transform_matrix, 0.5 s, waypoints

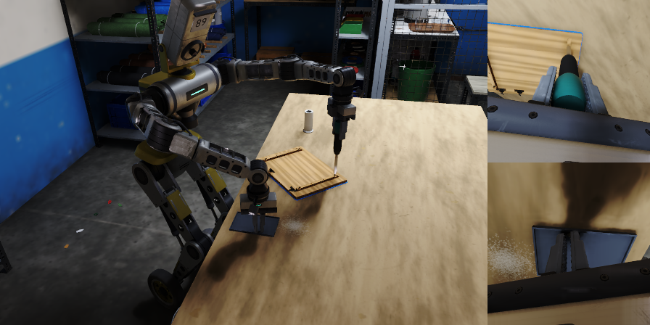R 535 -222 19, 0 -1 -100, -78 -63 0, 8. L 602 186 198, 0 -1 -100, 83 -55 0, 36. Base. Camera 1148 -1081 888, -53 68 -51, 80 59 -4
right matrix: 0.625 -0.780 0.004 0.535 -0.780 -0.625 -0.007 -0.222 0.008 0.001 -1.000 0.019; gripper: 0.008
left matrix: 0.552 0.834 -0.005 0.602 0.834 -0.552 -0.009 0.186 -0.010 0.001 -1.000 0.198; gripper: 0.036
base: 0.000 0.000 0.000

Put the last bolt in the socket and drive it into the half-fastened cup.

right matrix: 0.625 -0.781 0.006 0.535 -0.781 -0.625 0.002 -0.222 0.002 -0.006 -1.000 0.014; gripper: 0.000
left matrix: 0.552 0.834 -0.006 0.601 0.834 -0.552 -0.009 0.186 -0.011 0.000 -1.000 0.199; gripper: 0.026
